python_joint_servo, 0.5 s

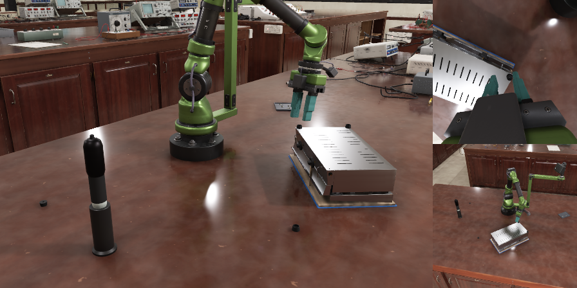R joints -28 9 4 118 -28 71 120, 281 140 140, -4 -17 -99, -97 22 0, 35. Camera 789 -906 479, -58 74 -35, 79 62 0
arm.servo_j([-0.489, 0.152, 0.063, 2.061, -0.496, 1.243, 2.088])
arm.gripper.move(0.035)

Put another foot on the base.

arm.servo_j([-0.304, 0.231, -0.014, 1.890, -0.536, 1.256, 1.531])
